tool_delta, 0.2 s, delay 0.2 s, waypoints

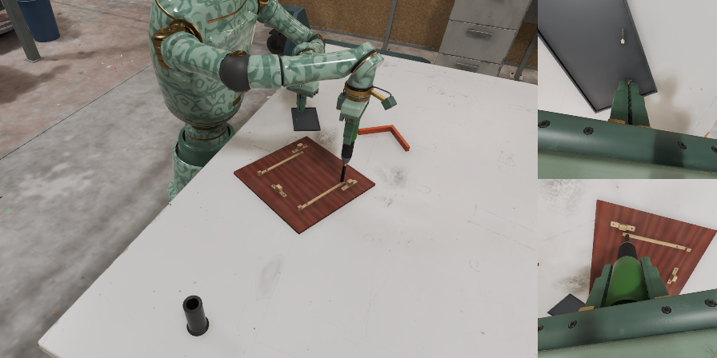R 221 603 831, 0 100 0, -44 -1 -90, 36. L 125 777 1244, -1 100 -1, -82 0 57, 2. Base. Camera 792, 0 68 74, 100 0 0

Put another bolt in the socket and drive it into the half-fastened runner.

R500499500501500500464 L501500499500500499498 B500500500
